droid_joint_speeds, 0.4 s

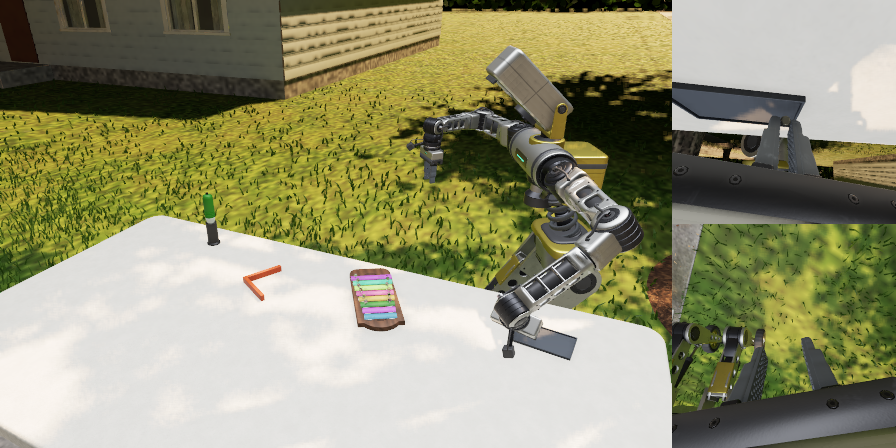R joints 84 80 -80 123 -89 94 25, 348 -330 153, 1 0 -100, 31 -95 0, 40. L joints 47 94 -84 84 -51 88 -151, 199 464 31, -36 -61 -70, 82 -57 9, 11. Torso joints 351. Base. Camera 605 1526 835, 6 -90 -43, -100 -6 -2

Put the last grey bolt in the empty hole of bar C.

[0.00, 0.00, 0.00, 0.00, 0.00, 0.00, 0.00, 0.64, 0.12, 0.05, 0.24, 0.47, -0.29, -0.22, 0.62, 0.92, 0.000, 0.000, 0.000, 0.000]
